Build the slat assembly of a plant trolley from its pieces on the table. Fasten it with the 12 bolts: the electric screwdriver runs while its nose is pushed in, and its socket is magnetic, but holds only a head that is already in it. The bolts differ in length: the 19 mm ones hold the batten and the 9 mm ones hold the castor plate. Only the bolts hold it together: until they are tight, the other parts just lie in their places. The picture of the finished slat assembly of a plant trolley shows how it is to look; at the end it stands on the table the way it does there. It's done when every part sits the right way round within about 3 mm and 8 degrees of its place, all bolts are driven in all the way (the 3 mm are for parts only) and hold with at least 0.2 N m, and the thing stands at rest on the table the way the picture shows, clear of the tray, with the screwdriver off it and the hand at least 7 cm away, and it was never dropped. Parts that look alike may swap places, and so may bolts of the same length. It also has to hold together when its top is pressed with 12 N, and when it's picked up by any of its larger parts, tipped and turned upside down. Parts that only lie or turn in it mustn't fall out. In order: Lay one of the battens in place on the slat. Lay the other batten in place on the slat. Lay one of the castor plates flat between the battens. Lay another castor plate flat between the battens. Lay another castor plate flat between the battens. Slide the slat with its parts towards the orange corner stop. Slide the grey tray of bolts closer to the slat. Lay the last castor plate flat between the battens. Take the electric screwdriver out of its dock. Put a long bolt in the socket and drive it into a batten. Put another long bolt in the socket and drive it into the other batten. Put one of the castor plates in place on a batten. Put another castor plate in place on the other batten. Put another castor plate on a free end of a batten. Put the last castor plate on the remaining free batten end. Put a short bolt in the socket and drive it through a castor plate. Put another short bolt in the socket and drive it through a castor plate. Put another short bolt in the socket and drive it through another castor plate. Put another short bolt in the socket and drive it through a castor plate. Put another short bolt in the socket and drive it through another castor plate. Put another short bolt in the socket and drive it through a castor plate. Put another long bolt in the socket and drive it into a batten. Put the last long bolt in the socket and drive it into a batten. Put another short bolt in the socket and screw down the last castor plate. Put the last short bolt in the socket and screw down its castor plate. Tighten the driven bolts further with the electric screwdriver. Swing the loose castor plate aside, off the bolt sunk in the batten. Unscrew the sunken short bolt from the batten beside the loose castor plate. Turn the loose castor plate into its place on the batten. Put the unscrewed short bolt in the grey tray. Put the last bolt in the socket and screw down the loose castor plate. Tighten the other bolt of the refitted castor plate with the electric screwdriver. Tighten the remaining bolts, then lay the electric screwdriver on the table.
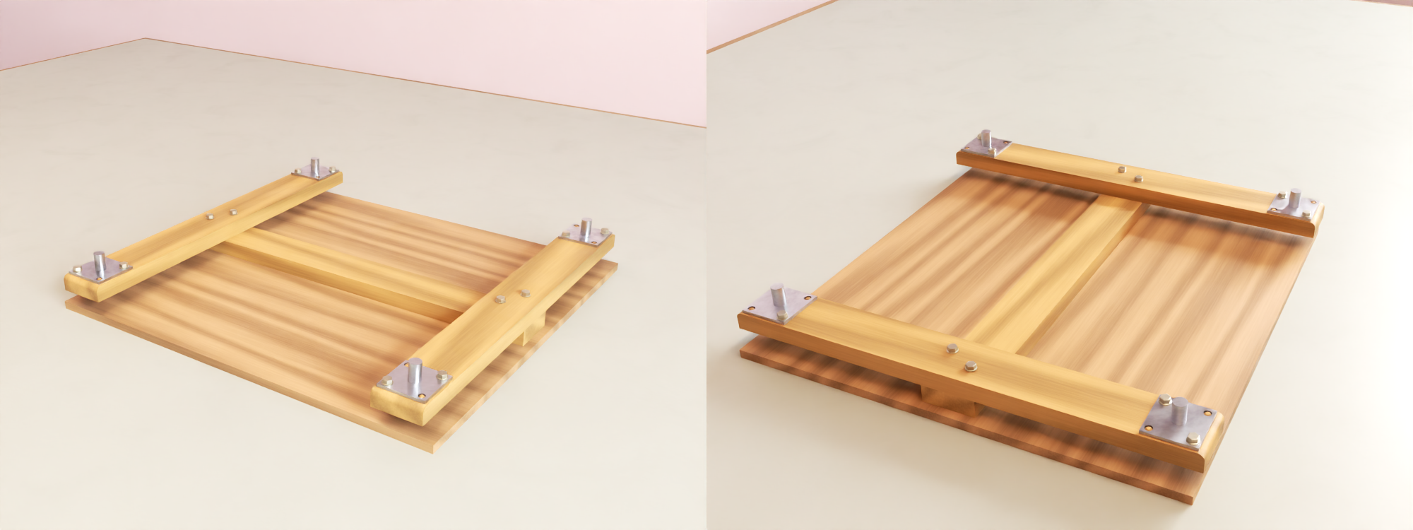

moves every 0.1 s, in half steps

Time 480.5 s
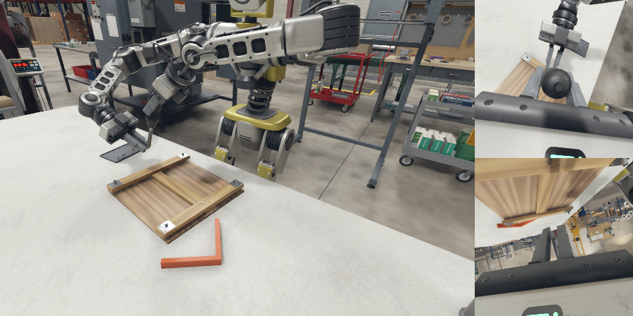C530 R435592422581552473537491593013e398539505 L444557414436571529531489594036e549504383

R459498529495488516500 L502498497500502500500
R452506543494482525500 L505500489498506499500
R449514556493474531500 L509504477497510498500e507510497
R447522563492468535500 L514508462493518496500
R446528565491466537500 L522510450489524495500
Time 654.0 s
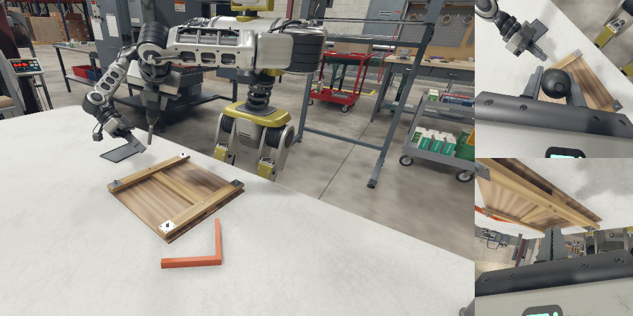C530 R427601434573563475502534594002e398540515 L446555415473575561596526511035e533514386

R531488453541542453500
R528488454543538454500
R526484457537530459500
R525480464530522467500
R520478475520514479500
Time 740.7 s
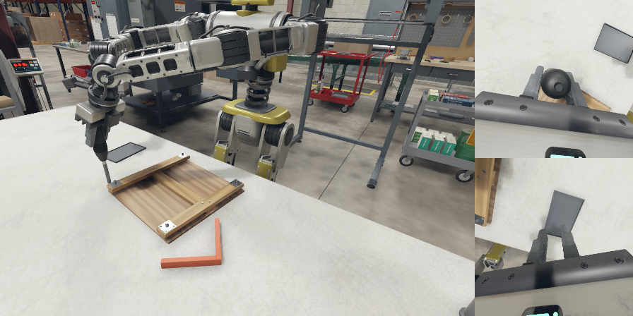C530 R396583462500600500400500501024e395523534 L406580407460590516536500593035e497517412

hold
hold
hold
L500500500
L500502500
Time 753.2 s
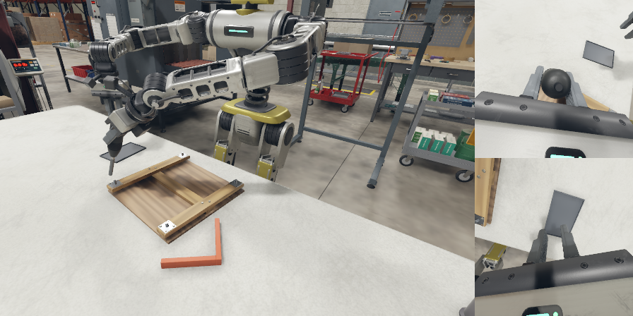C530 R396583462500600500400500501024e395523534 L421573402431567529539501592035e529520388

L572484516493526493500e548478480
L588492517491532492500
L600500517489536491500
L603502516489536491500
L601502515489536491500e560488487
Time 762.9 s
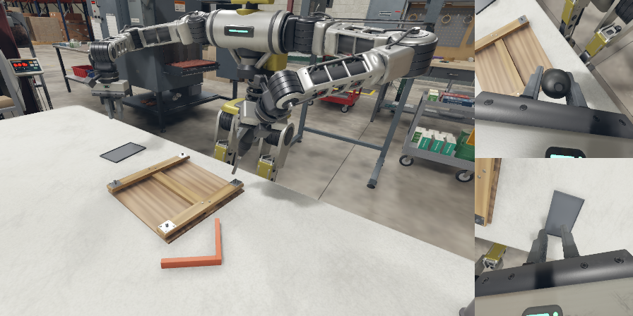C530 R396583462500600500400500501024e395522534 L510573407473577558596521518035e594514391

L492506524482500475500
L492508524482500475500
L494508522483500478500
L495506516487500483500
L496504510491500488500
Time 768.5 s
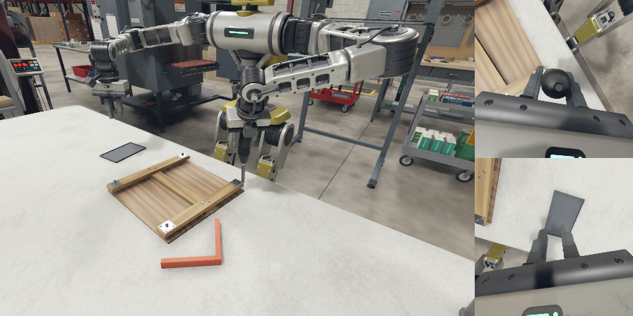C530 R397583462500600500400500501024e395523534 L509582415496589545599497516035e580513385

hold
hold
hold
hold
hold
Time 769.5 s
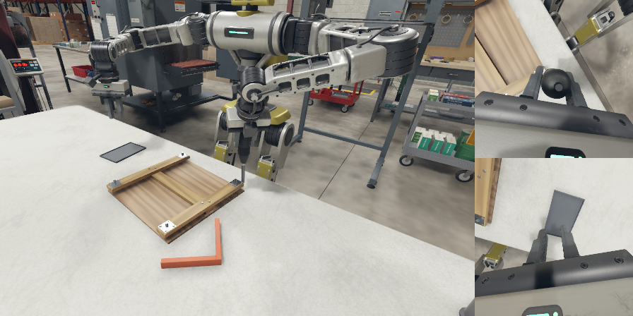C530 R397583462500600500400500501024e395523534 L509582415495589545599497516035e581513385

L493500493
L494492494
L503490488502500513500
L512494481506500520500
L522494476514500527500
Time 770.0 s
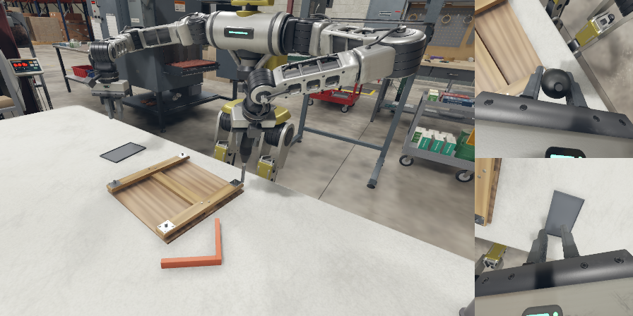C530 R396583462500600500400500501024e395523534 L511581413489586549599504515035e585514387

L528496470516500531500
L532500468518498535500
L532504468517498534500
L524504477512498526500
L512500484505498515500
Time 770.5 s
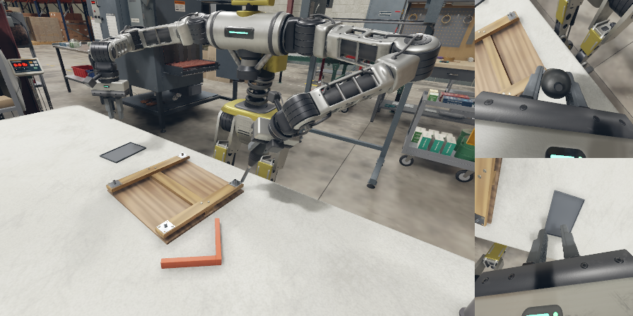C530 R397582462500600500400500501024e395523534 L519582407469572562595525518035e599516395

L502492489502498508500
L498486492e505490503
L499476497
L500468500
L496464502498500496500
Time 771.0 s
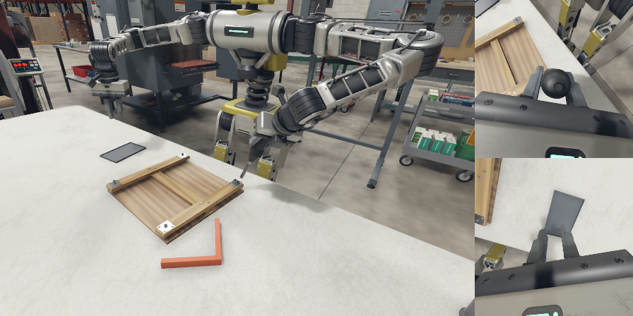C530 R396583462500600500400500501024e395523534 L519578406467571562594527519035e601514396

L490466505494500491500
L481478512490500486500
L475490518487500483500
L470500522484500476500
L469506523481500474500e443488467
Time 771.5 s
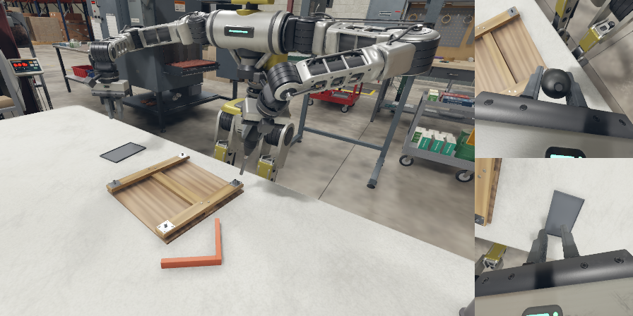C530 R397583462500600500400500501024e395523534 L513573410480583552598513516035e595513392

L472508523482500475500
L477506519485500479500
L483506513490500486500
L488502509494500491500
hold
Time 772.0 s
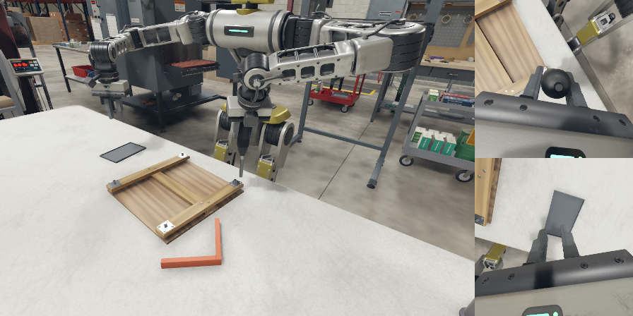C530 R396583462500600500400500501024e395522534 L508575414492590543599501516035e583511386

L497498501498500499500
hold
hold
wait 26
L500500500
L498510499
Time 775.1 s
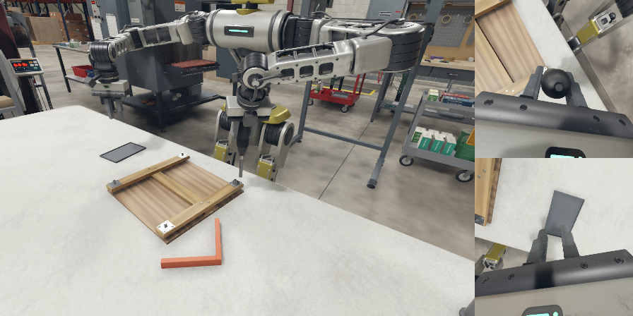C530 R396583462500600500400500501024e395522534 L508575414493590543599501516035e582511386

L498518496501500498500
L498518496
L499514497
L501510498
L501508498
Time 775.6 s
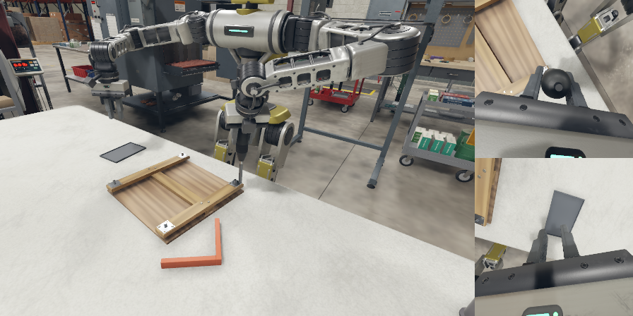C530 R396583462500600500400500501024e395522534 L507580413493590543599500515035e581513386

L499504497
L499502497
L500504500
L502502504
L499502502
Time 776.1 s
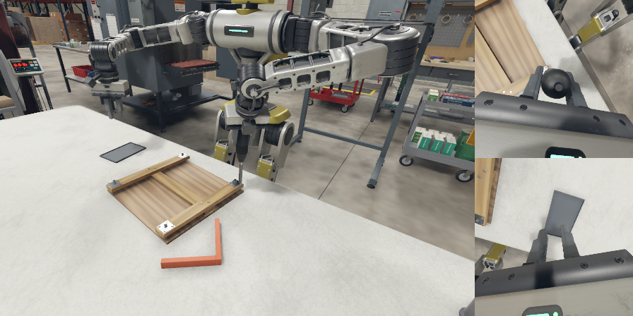C530 R396583462500600500400500501024e395522534 L507580413493590543599500516035e581513386

L497504501
L499504497
L503504499
hold
L501504503
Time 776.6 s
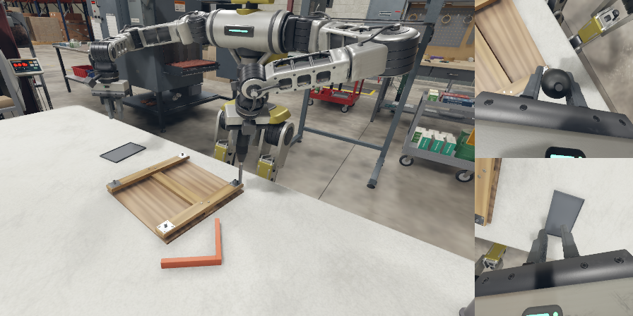C530 R396583462500600500400500501024e395522534 L507580413493590543599500516035e581513386

hold
L502506501
L502510501
L500514500
L500516500
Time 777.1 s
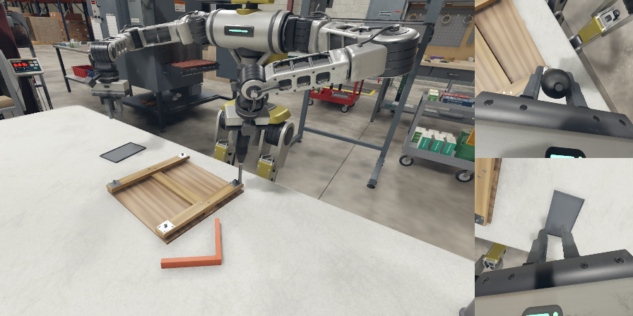C530 R396583462500600500400500501024e395522534 L507581413493590544599500516035e581513385

L501518498
hold
L493518496
L493508496495500509500
hold
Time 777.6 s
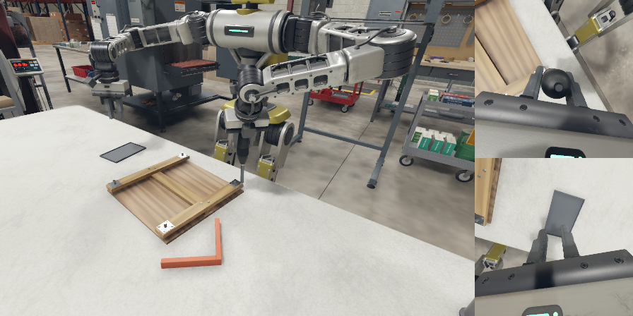C530 R397583462500600500400500501024e395522534 L508582414496589545599497515035e579514385

hold
hold
hold
hold
hold
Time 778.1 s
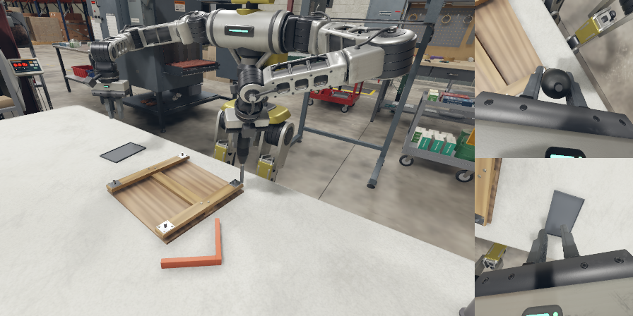C530 R397583462500600500400500501024e395522534 L508582414496589545599497515035e579514385

hold
hold
hold
hold
hold
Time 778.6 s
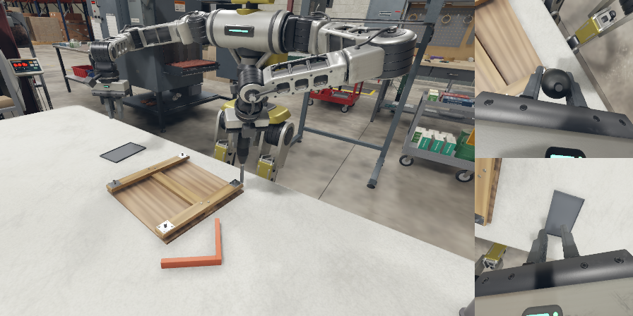C530 R397583462500600500400500501024e395522534 L508582414496589545599497515035e580514385

hold
hold
hold
hold
L494502494
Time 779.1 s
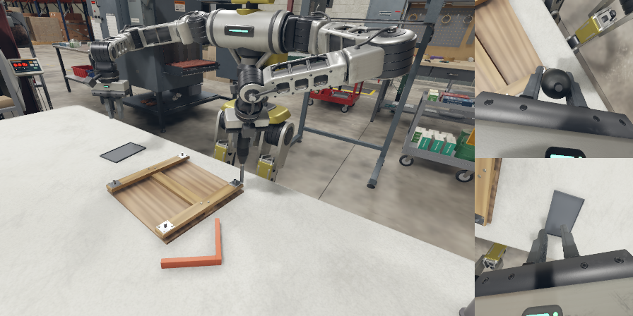C530 R397582462500600500400500501024e395522534 L508582414496589545599497515035e579514385

L495494492e508490503
Re500506500 L501492487500500512500
L512494481506498520500e546500517
L524496477514498527500
L530498474516500531500
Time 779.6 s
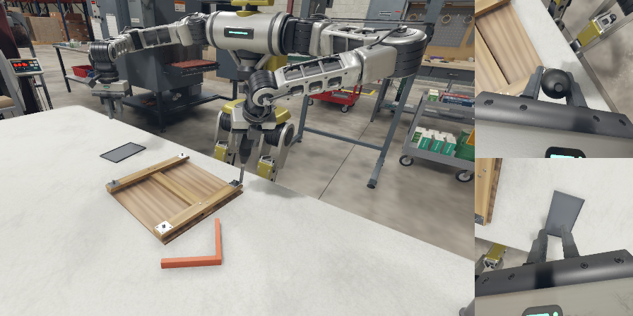C530 R396583462500600500400500501024e395524534 L511581411486585550599507516035e587514388

L534502472518500532500
L531506472519498533500
L524504477514498527500
L515500483506498518500
L505492491
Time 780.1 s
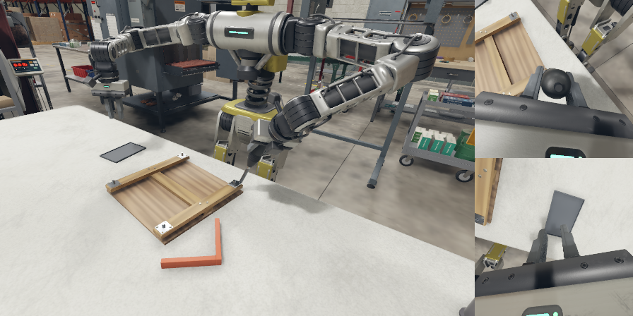C530 R397582462500600500400500501024e395523534 L518582406469572562595525518035e599516394

L500486496498498503500
L498476496
L498468499
L496464502499500497500
L493466507497502493500
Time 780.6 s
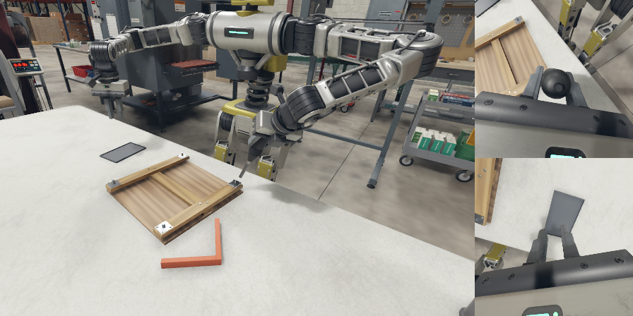C530 R396583462500600500400500501024e395523534 L518576405467572561594527519035e600515396

L485478512491500488500
L478490517485500482500
L471500520484500476500e457488471
L467506522484500473500
L470508522482500475500
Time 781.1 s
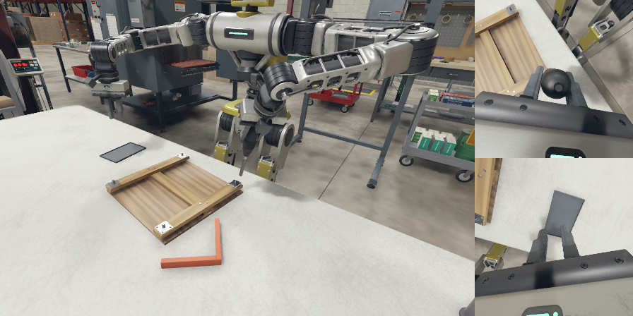C530 R397583462500600500400500501024e395524534 L513574409480582553598514516035e592512390

L476506520485500479500
L483504513488500485500
L488502509492500490500
L492502505496500495500
hold
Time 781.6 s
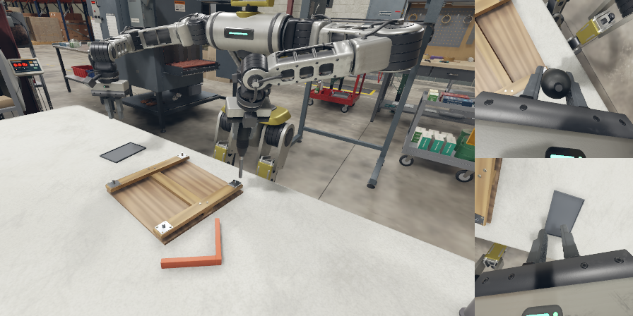C530 R396583462500600500400500501024e395524534 L508576413493590543599500515035e582511386

L500498500
hold
hold
hold
hold
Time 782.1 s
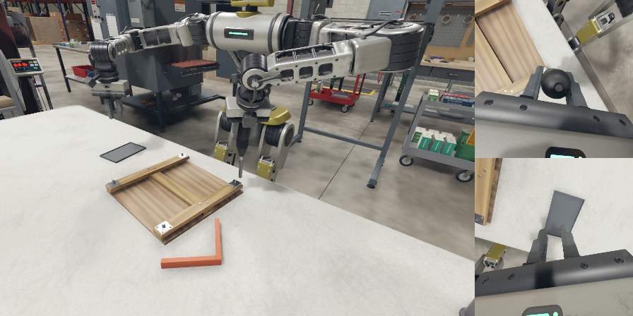C530 R396583462500600500400500501024e395524534 L508576413493590543599500515035e582511386

hold
hold
hold
hold
hold
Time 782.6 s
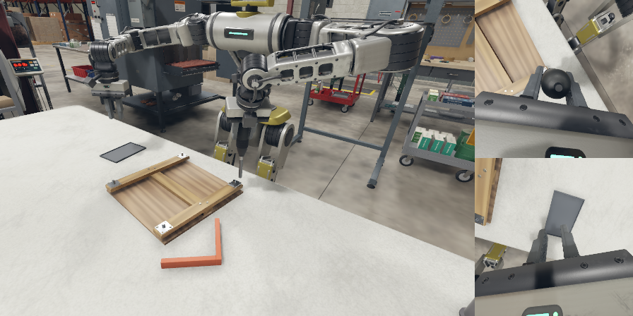C530 R396583462500600500400500501024e395524534 L508576413493590543599500515035e582511386

hold
hold
hold
hold
hold
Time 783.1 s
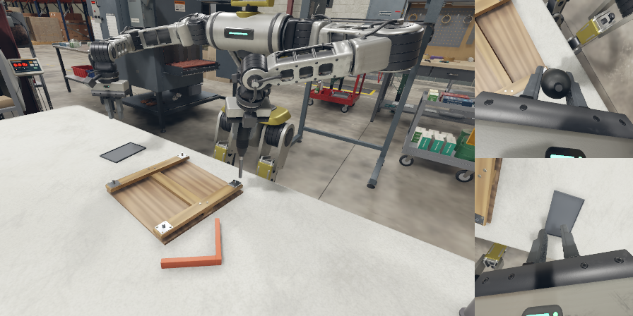C530 R396583462500600500400500501024e395524534 L508576413493590543599500515035e582511386

hold
hold
hold
hold
hold
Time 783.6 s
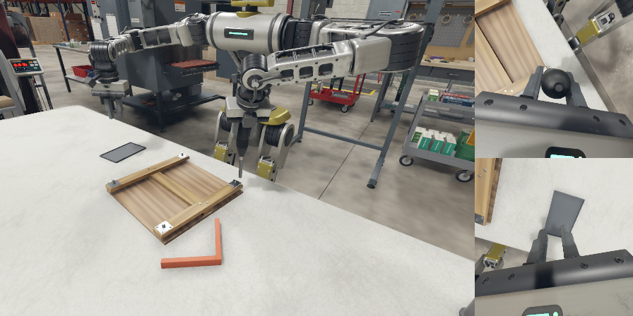C530 R396583462500600500400500501024e395524534 L508576413493590543599500515035e582511386

hold
hold
hold
hold
hold
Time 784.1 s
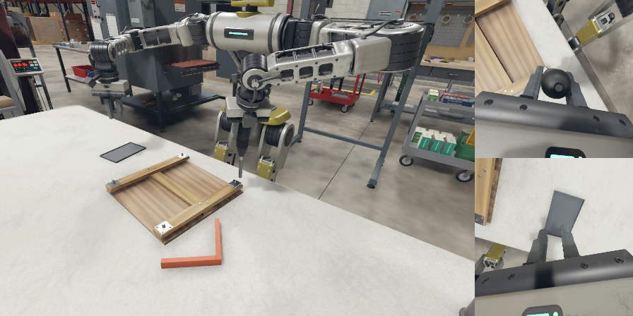C530 R396583462500600500400500501024e395524534 L508576413493590543599500515035e582511386

hold
hold
hold
L500500500
L499506497498500499500
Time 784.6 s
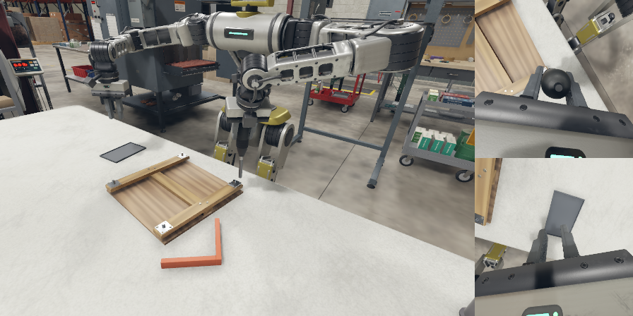C530 R396583462500600500400500501024e395524534 L508576413493590543599500515035e582511386

L496514495
L496518495
L499516497
L500512500
L500506500
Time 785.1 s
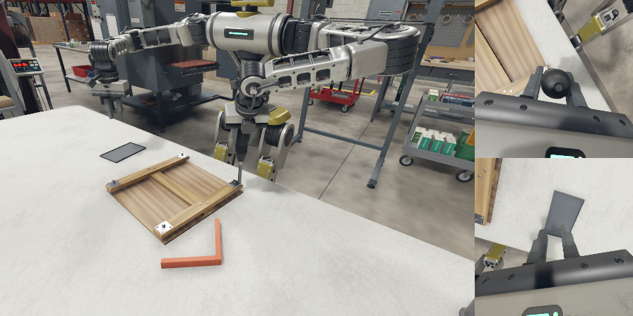C530 R396583462500600500400500501024e395524534 L507580413493590542599500515035e580512385

L502506501
L503506502
L502506501
L497506501
L498506499
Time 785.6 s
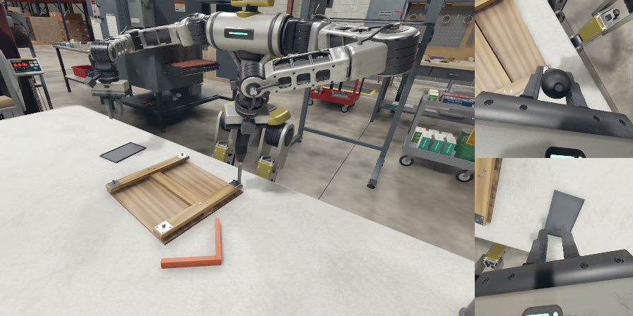C530 R396583462500600500400500501024e395524534 L507580413493590542599501515035e580513385

L504506498
L504506498
L502506501
L500506500
L500506496497500498490
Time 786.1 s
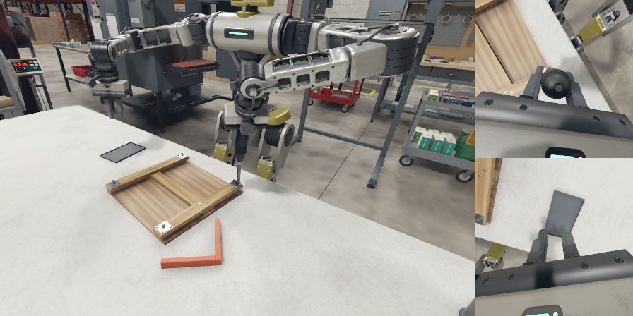C530 R396583462500600500400500501024e395524534 L506580413492590543599501515035e580513385

L502506497498500496490
L503508499499500497490
L504510500499500497490
L504514500
L504518500
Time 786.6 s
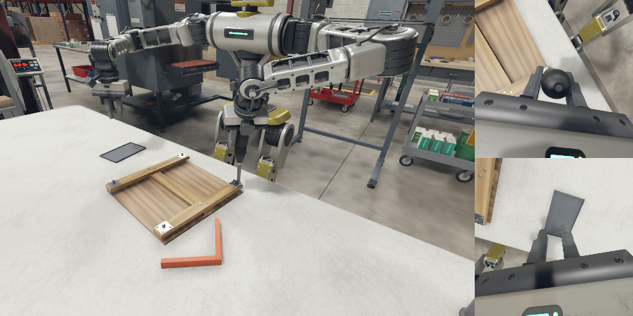C530 R396583462500600500400500501024e395524534 L506581413493590543599500515035e580513385

L504520498
hold
hold
hold
hold
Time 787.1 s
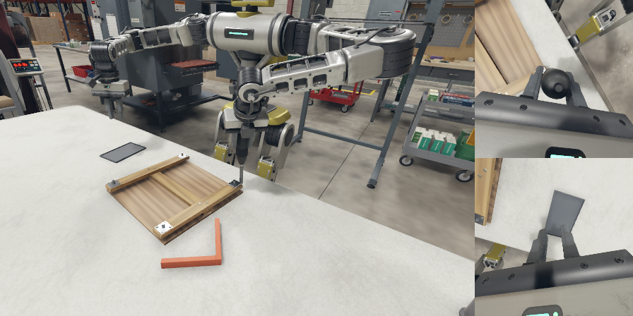C530 R397583462500600500400500501024e395524534 L508582413496590544599497515035e579514385

hold
hold
hold
L494508494
hold
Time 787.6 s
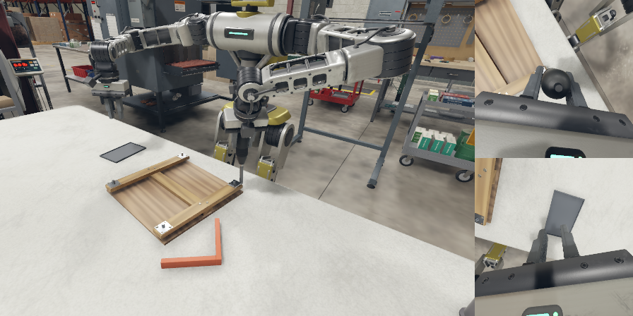C530 R397583462500600500400500501024e395524534 L507582413496590544599497515035e579514385

hold
hold
hold
hold
L496506495496498507500
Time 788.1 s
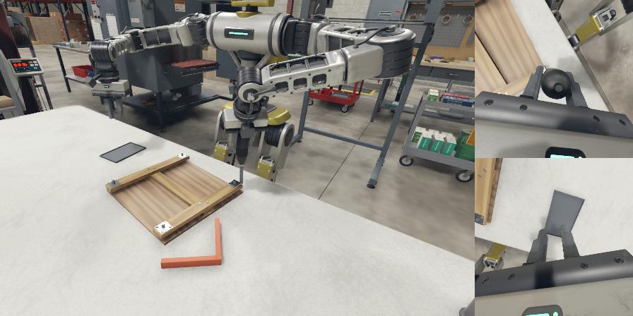C530 R397583462500600500400500501024e395524534 L507582413497590544599496515035e579514385

hold
hold
hold
hold
L494502494
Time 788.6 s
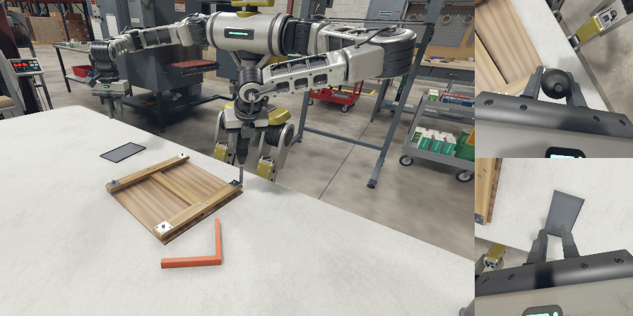C530 R397583462500600500400500501024e395524534 L508582413496590544599497516035e579514385

L495494492
L500492488500500512500
L508492484505500519500
L518494478510500525500
L527498475516500531500
